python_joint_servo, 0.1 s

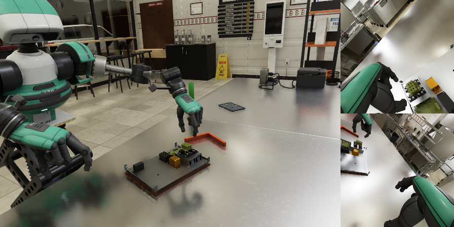R joints 69 72 -54 108 86 -51 -3, 558 -251 193, 14 11 -98, 81 56 18, 81, tips 15 -1 124, 24 94 125, 6 95 126, -10 40 66, -21 39 60. L joints 75 46 -63 87 61 -62 19, 642 193 127, 0 -1 -100, -95 32 -1, 29, tips 15 -17 124, 15 -77 125, 6 -44 74, -10 -41 66, -21 -39 60. Torso joints 209. Base. Camera 1040 -536 484, -52 79 -32, 85 53 -6
right.servo_j([1.199, 1.251, -0.943, 1.880, 1.493, -0.898, -0.054])
right.gripper.move(0.081)
right.move_thumb(0.015, -0.001, 0.124)
right.move_index(0.024, 0.094, 0.125)
right.move_middle(0.006, 0.095, 0.126)
right.move_ring(-0.010, 0.040, 0.066)
right.move_little(-0.021, 0.039, 0.060)
left.servo_j([1.308, 0.800, -1.092, 1.517, 1.068, -1.082, 0.338])
left.gripper.move(0.029)
left.move_thumb(0.015, -0.017, 0.124)
left.move_index(0.015, -0.077, 0.125)
left.move_middle(0.006, -0.044, 0.074)
left.move_ring(-0.010, -0.041, 0.066)
left.move_little(-0.021, -0.039, 0.060)
torso.move(0.209)
base.move(0.000, 0.000, 0.000)

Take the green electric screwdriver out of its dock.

right.servo_j([1.201, 1.248, -0.944, 1.882, 1.488, -0.902, -0.049])
right.move_index(0.024, 0.095, 0.125)
right.move_ring(-0.010, 0.040, 0.065)
left.servo_j([1.304, 0.804, -1.087, 1.513, 1.079, -1.074, 0.331])
left.gripper.move(0.028)
left.move_index(0.015, -0.078, 0.125)
left.move_middle(0.007, -0.044, 0.074)
base.move(0.000, 0.026, 0.000)
